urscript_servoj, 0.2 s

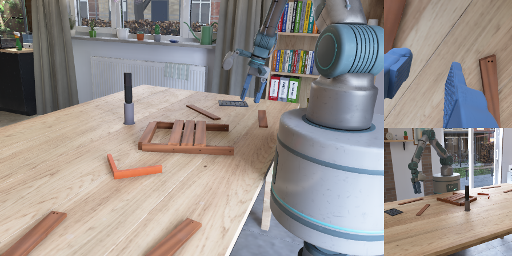R joints 58 42 101 23 37 -8, 387 -455 103, 23 9 -97, 90 35 24, 42. Torso joints 180. Base. Camera 63 860 405, 37 -87 -32, -91 -40 3
servoj([1.0076, 0.7378, 1.7553, 0.4017, 0.6460, -0.1448])
rq_move(137)
set_torso([0.180])
set_base([0.000, 0.000, 0.0000])

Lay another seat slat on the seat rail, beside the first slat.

servoj([1.0050, 0.7186, 1.7593, 0.3857, 0.6560, -0.1246])
set_torso([0.154])
